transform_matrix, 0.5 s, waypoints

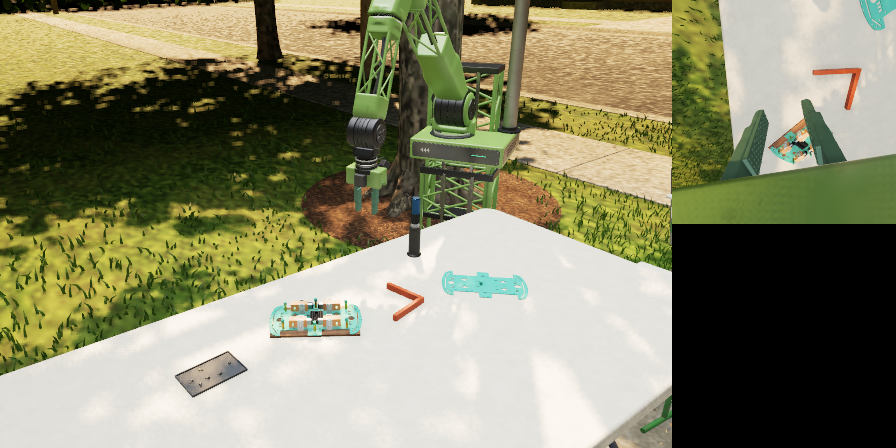R 762 -50 993, -1 0 -100, 8 100 0, 44. Base. Camera 2157 584 1641, -81 -43 -41, -46 89 -2
matrix: -0.997 0.083 -0.005 0.762 0.083 0.997 -0.003 -0.050 0.005 -0.004 -1.000 0.993; gripper: 0.044
base: 0.000 0.000 0.000

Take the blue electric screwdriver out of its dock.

matrix: -0.997 0.083 -0.006 0.762 0.083 0.997 -0.003 -0.050 0.005 -0.004 -1.000 0.993
base: -0.124 0.065 -0.031
